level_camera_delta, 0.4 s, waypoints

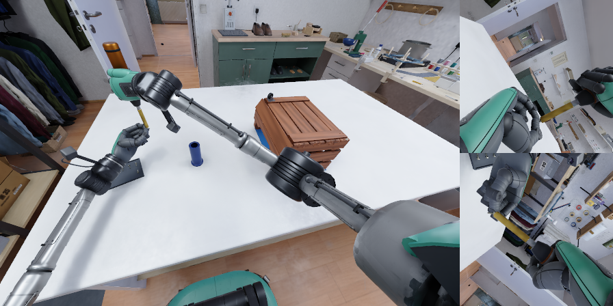R -274 209 471, -24 13 96, -95 15 -26, 0, tips 35 64 103, 20 38 68, 5 36 68, -9 32 63, -22 31 61. L -257 337 413, 85 -24 47, 48 -3 -88, 0, tips 16 -42 106, 19 -50 108, 7 -45 64, -10 -42 57, -21 -41 52. Base. Head -14 37. Camera 1244, 3 74 68, 100 -4 0

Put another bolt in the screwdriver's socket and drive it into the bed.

R500498499500500501500t499501500i501509489m500510492r498511490l500511486 L500510500499500505500t503491494i502509495m500501500r499499499l500499499 B500500500
